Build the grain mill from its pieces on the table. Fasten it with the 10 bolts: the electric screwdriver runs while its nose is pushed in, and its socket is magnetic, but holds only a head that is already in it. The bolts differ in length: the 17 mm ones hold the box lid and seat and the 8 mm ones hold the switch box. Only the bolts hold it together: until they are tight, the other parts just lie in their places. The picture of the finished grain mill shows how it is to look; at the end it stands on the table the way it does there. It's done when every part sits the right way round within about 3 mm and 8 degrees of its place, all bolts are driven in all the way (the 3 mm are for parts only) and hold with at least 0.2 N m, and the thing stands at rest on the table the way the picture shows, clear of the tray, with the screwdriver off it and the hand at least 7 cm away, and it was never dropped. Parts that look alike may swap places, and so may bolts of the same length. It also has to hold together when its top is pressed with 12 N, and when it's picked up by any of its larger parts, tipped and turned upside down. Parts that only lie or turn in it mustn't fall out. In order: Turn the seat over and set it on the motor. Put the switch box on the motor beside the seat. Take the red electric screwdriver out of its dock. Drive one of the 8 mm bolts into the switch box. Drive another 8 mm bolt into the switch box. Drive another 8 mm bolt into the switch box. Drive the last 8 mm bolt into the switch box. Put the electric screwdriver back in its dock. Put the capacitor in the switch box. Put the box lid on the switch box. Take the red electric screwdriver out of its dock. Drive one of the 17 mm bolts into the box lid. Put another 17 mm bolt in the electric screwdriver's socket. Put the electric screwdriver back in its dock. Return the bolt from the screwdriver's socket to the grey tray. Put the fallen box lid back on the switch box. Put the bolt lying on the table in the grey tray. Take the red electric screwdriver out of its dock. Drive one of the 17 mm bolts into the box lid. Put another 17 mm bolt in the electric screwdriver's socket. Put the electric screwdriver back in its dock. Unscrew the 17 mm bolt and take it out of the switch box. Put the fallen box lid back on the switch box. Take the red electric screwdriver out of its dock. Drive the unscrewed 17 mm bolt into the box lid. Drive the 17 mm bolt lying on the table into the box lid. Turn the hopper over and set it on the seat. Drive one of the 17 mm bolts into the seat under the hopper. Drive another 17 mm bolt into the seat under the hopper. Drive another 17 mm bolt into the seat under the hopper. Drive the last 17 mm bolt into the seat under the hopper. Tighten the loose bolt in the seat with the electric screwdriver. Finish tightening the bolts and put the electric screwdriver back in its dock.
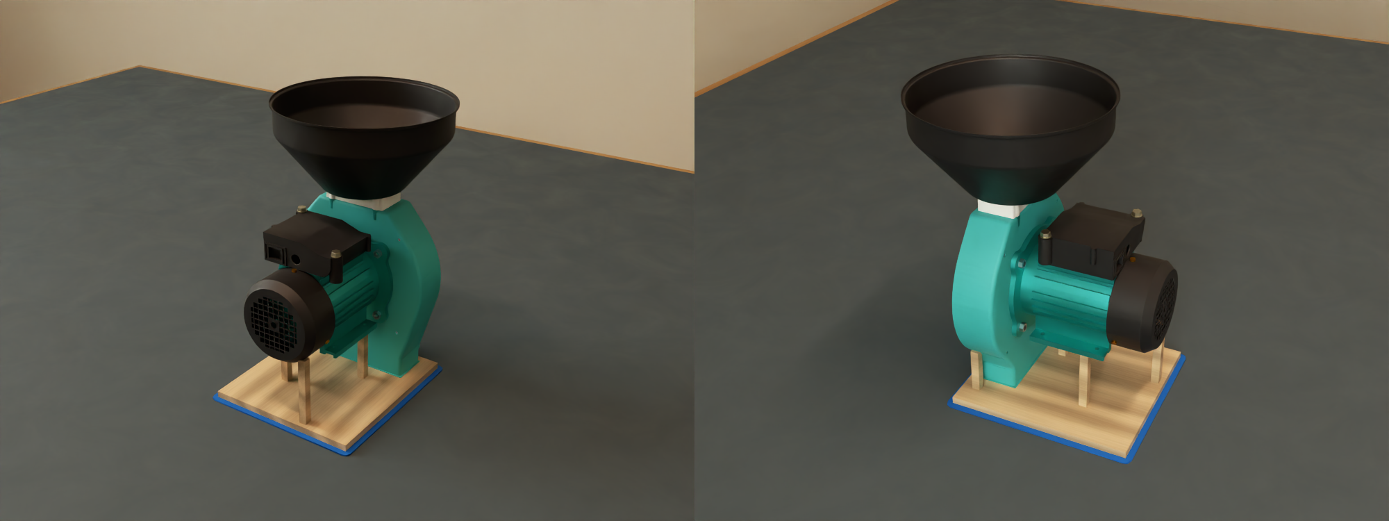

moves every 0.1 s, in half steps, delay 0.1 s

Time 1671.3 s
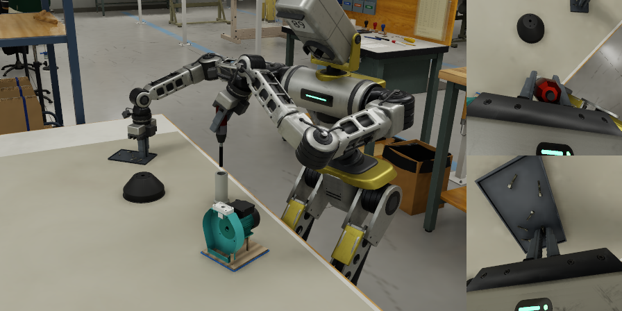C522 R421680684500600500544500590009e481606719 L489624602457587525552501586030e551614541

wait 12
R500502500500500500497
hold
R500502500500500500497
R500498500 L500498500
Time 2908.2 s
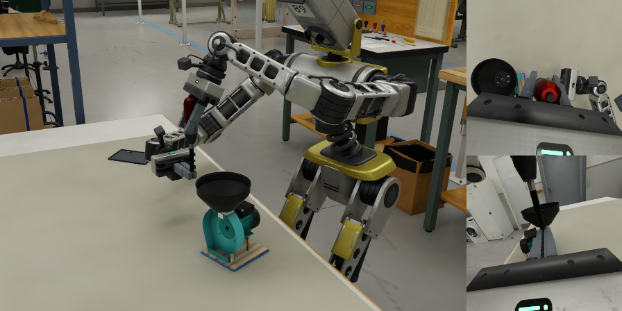C522 R476637550554497416416500446008e480644660 L472606549458588477454501589030e556584534

hold
hold
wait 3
L502498502
R498498502 L502490500
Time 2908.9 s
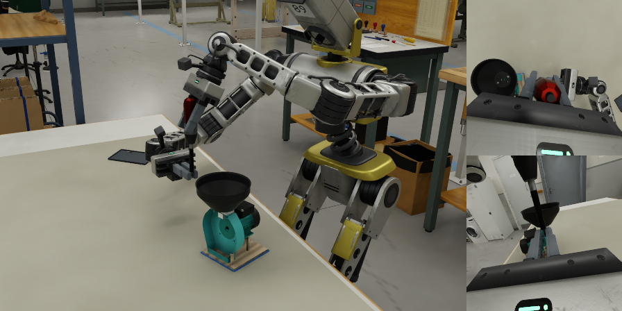C522 R476637550554497416416500446008e480644660 L472606549458588477454501589030e557584534

R495500509 L504478496
R488504522500500502500 L507460491
R482506534501500508500 L512444482e510466499
R474510549502500518500 L521432471
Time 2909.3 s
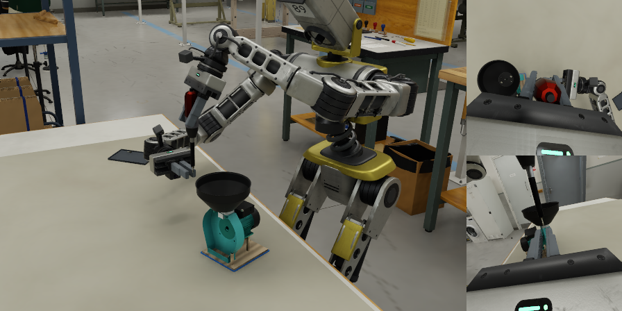C522 R473638555554498416416498446009e479644664 L473598547458588477454500589030e558579534

R465514565503498528500 L530428462
R463520577504496536500 L537436451
R459522583505496544505e479470565 L541448441
R460524585505494546500 L544470432
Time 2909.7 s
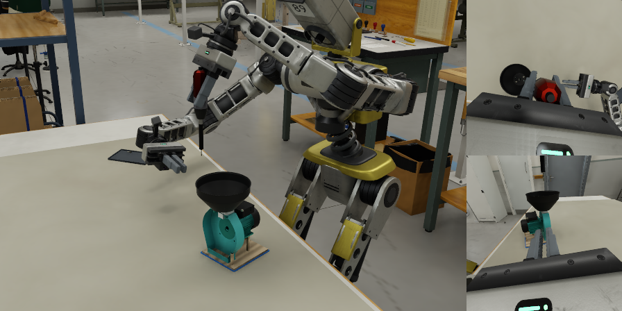C522 R465642571554515417420477444010e475639677 L481585536457588477454500589030e564573531

R459524583505492546500 L546490432
R459524583505490546500 L543516437e550516460
R458524586505488546500 L538538445
R458524586507484543500 L531554456
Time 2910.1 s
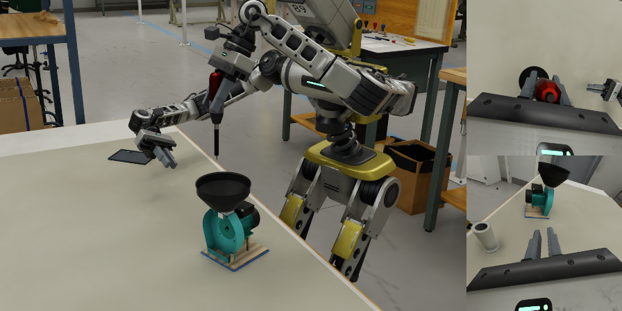C522 R456647590550537422437454438014e474632689 L490588522457588477454500589030e574577522

R458526586507482543505 L523562469
R456524586507482543500 L514562482
R458524586509480541500 L505558493
R456522588509478539500 L502552498
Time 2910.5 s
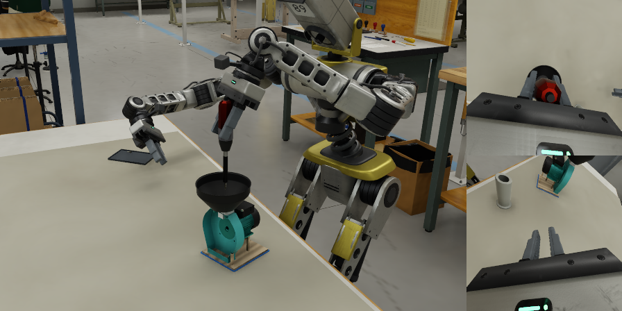C522 R447652607546555430461442429019e474626695 L493600517457588477454500589030e579584518

R456520588509478539500 L502546500
R456520588511476539500 L502536502
R456522586513474539508 L500522502
R456522586512472537500 L500510500
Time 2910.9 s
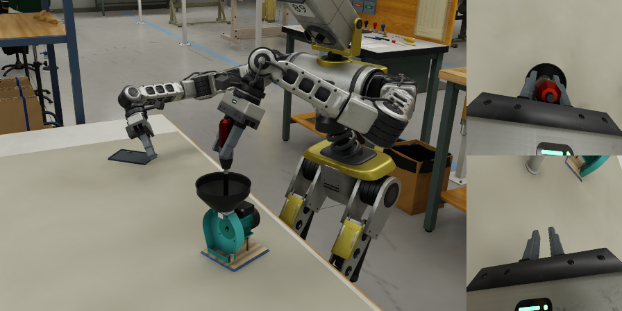C522 R436657629536575444497441419026e474619703 L494610517457588477454500589030e582591517

R456522588512470535500 L500502500
R456520590514470533500
R456520588516468532500
R456520588516466532500
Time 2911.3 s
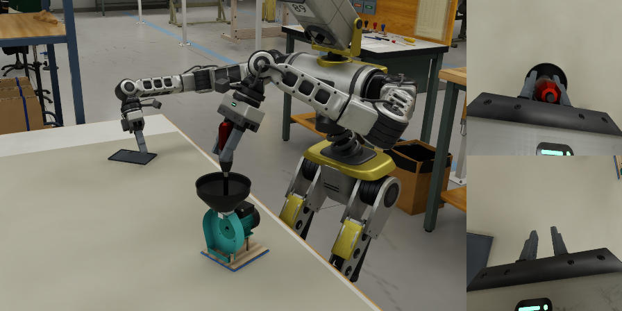C522 R426662649527588460531453417027e474614706 L494610517458588477454500589030e582591516

R456522588516466530500
R454522590517466528500 L500498502
R454520590519466526500
R454518590521464524500
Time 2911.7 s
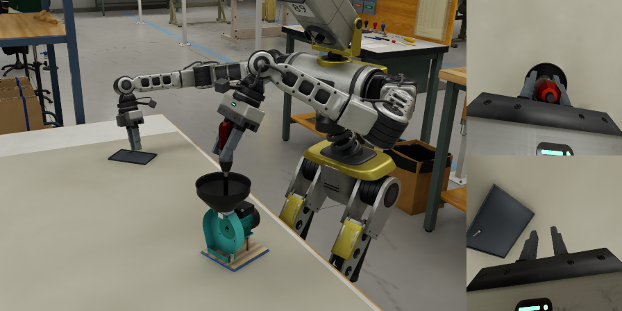C522 R416666669515596478560473425027e475611708 L493610517458588477454500589030e582591517

R456518590521464522500
R459516583520466520500
R465516575520470518500
R472512556516476512500
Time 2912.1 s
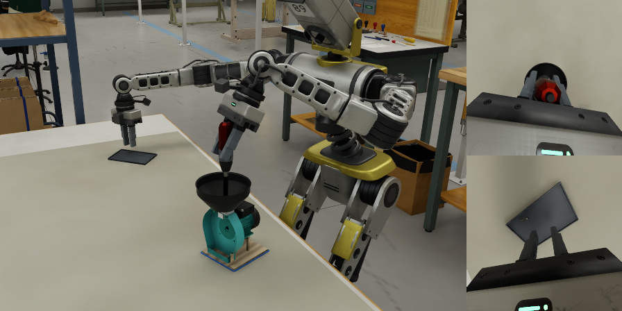C522 R408670686505600494578492438027e475610708 L493610517458588477454500589030e582591517

R482508536511484509500
R490504519505492505500
R497500508502498502500
hold
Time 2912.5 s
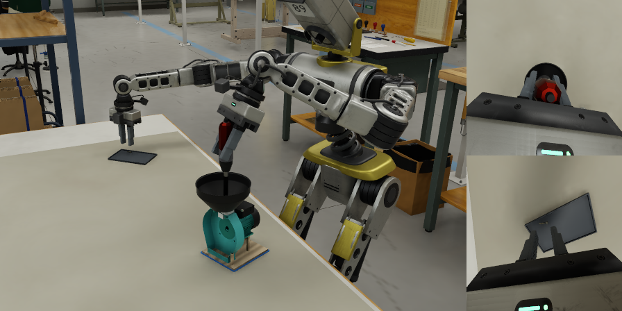C522 R405671693500600500585500447027e475610709 L494610517458588477454500589030e582591517

R500500498
hold
hold
hold
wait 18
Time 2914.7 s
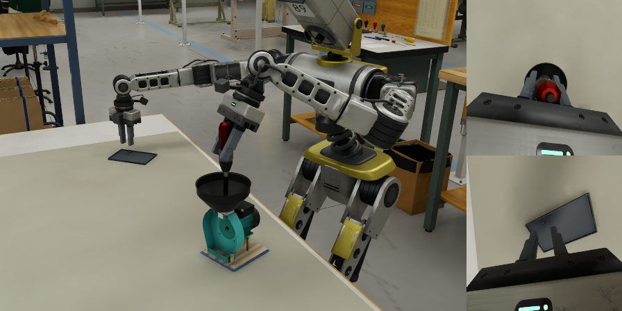C522 R405671693500600501585500447027e474610708 L493610517458588477454500589030e582591517

hold
hold
hold
hold
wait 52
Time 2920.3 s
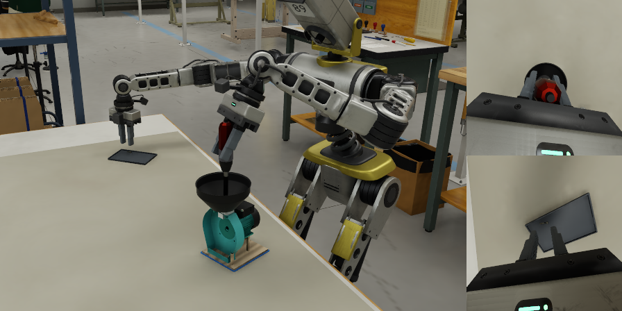C522 R405671693500600501585500447027e474610708 L493610517458588477454500589030e582591517

hold
hold
hold
hold
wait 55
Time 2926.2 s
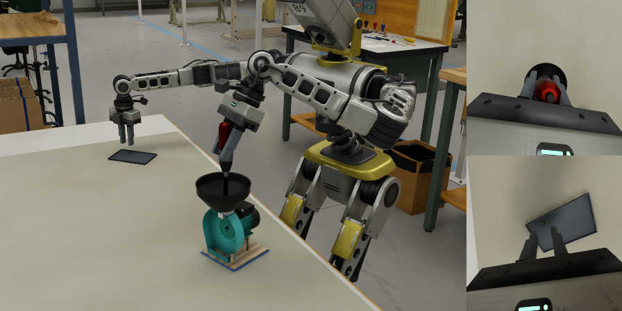C522 R405671693500600501585500447027e474610708 L493610517458588477454500589030e582591517

hold
hold
hold
hold
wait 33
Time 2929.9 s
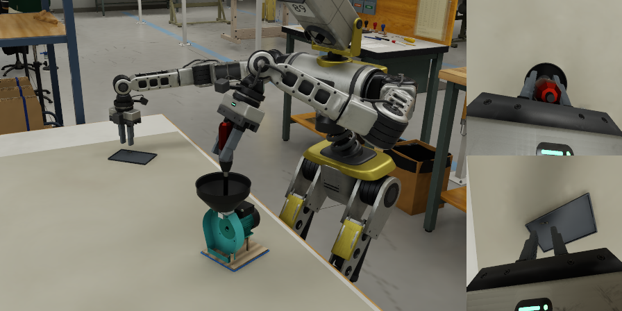C522 R405671693500600501585500447027e474610708 L493610517458588477454500589030e582591517

hold
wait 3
R500504500
R500510498
R498520498
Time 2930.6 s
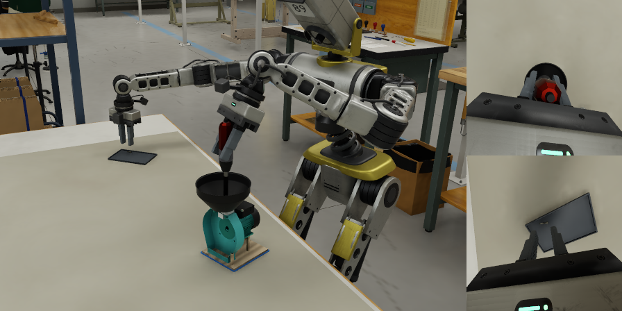C522 R405672693500600501585500447027e474611708 L494610517458588477454500589030e582591517

R498530498
R498530496
R500524498
R500518500
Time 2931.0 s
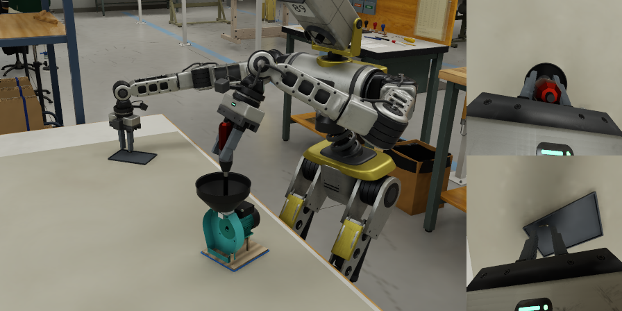C522 R404678692500600501585500447027e474614706 L493610517458588477454500589030e582591517

R500514502
R500508502
R502504504
hold
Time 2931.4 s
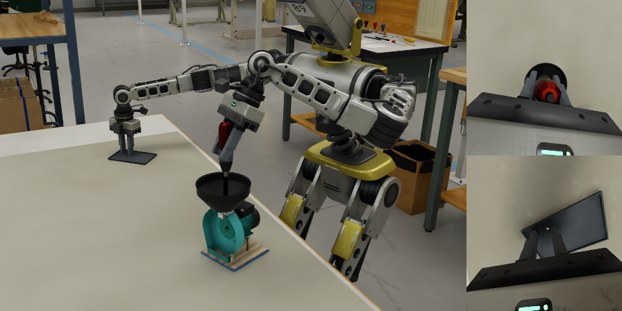C522 R404680693500600501585500447027e474614706 L493610517458588477454500589030e582591517

R502502502
hold
hold
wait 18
R502500502500498500497
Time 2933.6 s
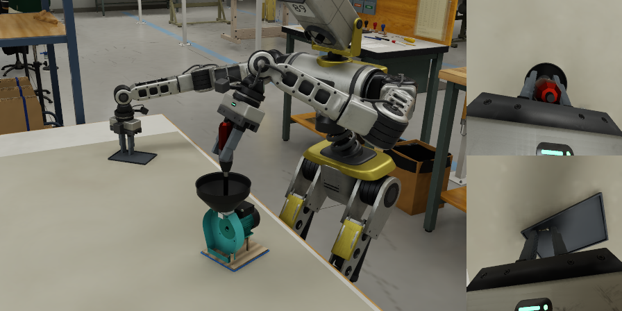C522 R404680693500600501585500447026e474614706 L494610517458588477454500589030e582591517

hold
R500500500500500500497
hold
R500500500500500500497
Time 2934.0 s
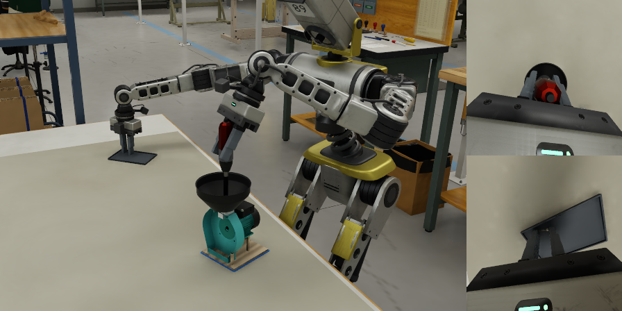C522 R405680693500600501585500447020e474614706 L493610517458588477454500589030e582591517

hold
hold
R500496500500500500496
R500488500500500500509
R498484500
